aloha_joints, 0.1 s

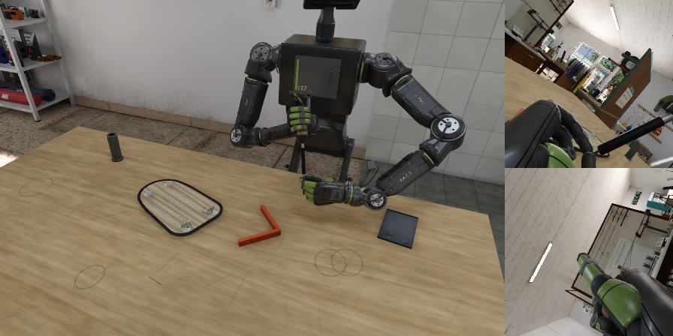R joints 28 9 -72 119 96 70 -11, 401 61 329, 60 63 50, 62 -76 21, 0, tips 66 95 80, 22 32 66, 5 29 60, -11 27 59, -29 44 73. L joints 64 47 -106 87 33 49 107, 436 58 116, -37 -93 -5, -89 37 -26, 0, tips 18 -41 106, 19 -53 107, 6 -43 67, -10 -41 60, -22 -40 55. Torso joints 364. Base. Camera 1330 255 728, -78 -32 -54, -38 93 0
[1.120, 0.828, -1.842, 1.518, 0.568, 0.849, 1.872, 0.00, 0.018, -0.041, 0.106, 0.019, -0.053, 0.107, 0.006, -0.043, 0.067, -0.010, -0.041, 0.060, -0.022, -0.040, 0.055, 0.482, 0.150, -1.254, 2.081, 1.678, 1.229, -0.184, 0.00, 0.066, 0.095, 0.080, 0.022, 0.032, 0.066, 0.005, 0.029, 0.060, -0.011, 0.027, 0.059, -0.029, 0.044, 0.073, 0.364, 0.000, 0.000, 0.000]

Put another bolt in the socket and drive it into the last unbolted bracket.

[1.034, 0.844, -1.772, 1.541, 0.640, 0.820, 1.755, 0.00, 0.018, -0.043, 0.105, 0.019, -0.051, 0.106, 0.006, -0.044, 0.067, -0.010, -0.041, 0.060, -0.021, -0.040, 0.055, 0.482, 0.151, -1.253, 2.087, 1.684, 1.227, -0.195, 0.00, 0.064, 0.095, 0.081, 0.021, 0.033, 0.063, 0.005, 0.032, 0.058, -0.012, 0.030, 0.055, -0.029, 0.044, 0.072, 0.364, 0.000, 0.000, 0.000]
